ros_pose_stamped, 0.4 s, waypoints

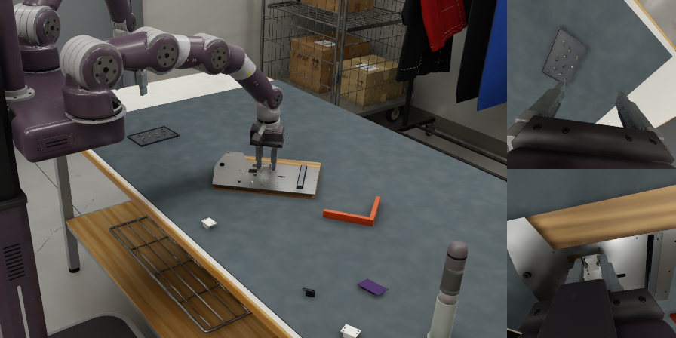R 606 -98 32, 6 6 -100, 70 -71 -1, 33. L 419 413 152, 6 3 -100, -44 90 0, 94. Base. Camera -405 -1397 845, 53 72 -45, 81 -59 2
right_pose: {position: {x: 0.6057, y: -0.0983, z: 0.0319}, orientation: {x: -0.924, y: -0.379, z: -0.038, w: 0.019}}
right_gripper: {position: 0.0332}
left_pose: {position: {x: 0.4191, y: 0.4129, z: 0.1525}, orientation: {x: -0.226, y: 0.974, z: 0.007, w: 0.030}}
left_gripper: {position: 0.0940}
base: {forward: 0.0000, left: 0.0000, turn_left: 0.000}

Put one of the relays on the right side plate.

right_pose: {position: {x: 0.6059, y: -0.0991, z: 0.0336}, orientation: {x: -0.924, y: -0.379, z: -0.037, w: 0.019}}
right_gripper: {position: 0.0343}
left_pose: {position: {x: 0.4193, y: 0.4130, z: 0.1524}, orientation: {x: -0.226, y: 0.974, z: 0.007, w: 0.030}}
